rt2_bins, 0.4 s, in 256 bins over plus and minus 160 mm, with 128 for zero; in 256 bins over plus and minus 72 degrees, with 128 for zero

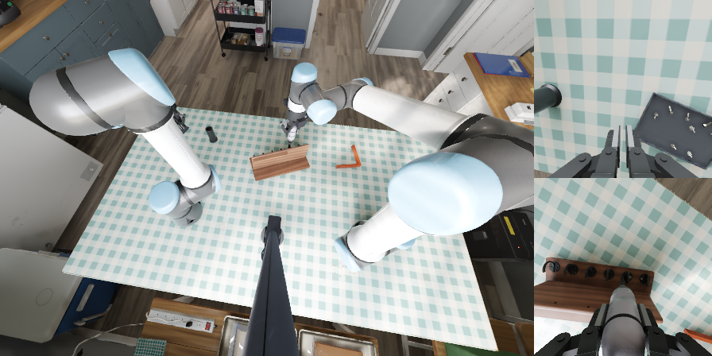R 452 -27 194, 1 1 -100, 52 -85 0, 35. L 497 569 87, 7 -14 -99, -6 99 -14, 6. Camera -100 9 842, 42 6 -91, 15 -99 0

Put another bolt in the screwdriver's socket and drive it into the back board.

0 128 128 128 128 128 128 176 135 159 101 139 130 114 231
